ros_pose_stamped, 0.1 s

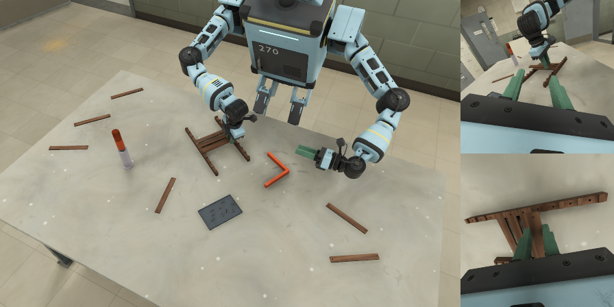R 485 -63 62, -13 -18 -97, 56 80 -22, 20. L 509 246 166, 0 -100 0, -86 0 -50, 46. Base. Camera 1371 359 1118, -58 -28 -76, -43 90 0
right_pose: {position: {x: 0.4853, y: -0.0631, z: 0.0623}, orientation: {x: -0.298, y: -0.948, z: 0.108, w: 0.034}}
right_gripper: {position: 0.0198}
left_pose: {position: {x: 0.5091, y: 0.2458, z: 0.1661}, orientation: {x: 0.354, y: -0.614, z: 0.612, w: 0.351}}
left_gripper: {position: 0.0458}
base: {forward: 0.0000, left: 0.0000, turn_left: 0.000}

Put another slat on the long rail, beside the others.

right_pose: {position: {x: 0.4840, y: -0.0627, z: 0.0563}, orientation: {x: -0.297, y: -0.948, z: 0.107, w: 0.035}}
right_gripper: {position: 0.0000}
left_pose: {position: {x: 0.5087, y: 0.2467, z: 0.1651}, orientation: {x: 0.355, y: -0.613, z: 0.612, w: 0.351}}
